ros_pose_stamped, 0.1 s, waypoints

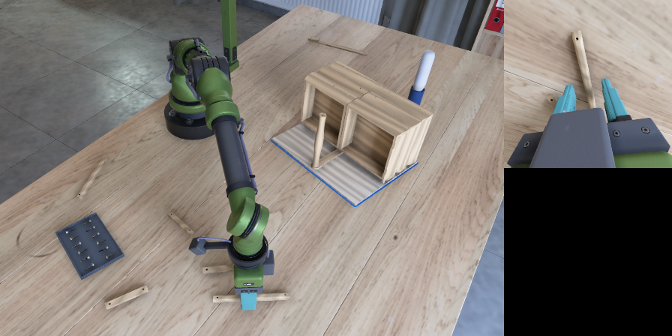R 457 -376 788, 0 0 -100, 61 -79 0, 44. Camera 708 -728 1533, -41 59 -69, 82 57 1
pose: {position: {x: 0.4573, y: -0.3758, z: 0.7881}, orientation: {x: -0.947, y: -0.321, z: 0.000, w: 0.002}}
gripper: {position: 0.0440}

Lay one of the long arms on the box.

pose: {position: {x: 0.4588, y: -0.3738, z: 0.7747}, orientation: {x: -0.947, y: -0.320, z: -0.001, w: 0.001}}
gripper: {position: 0.0393}
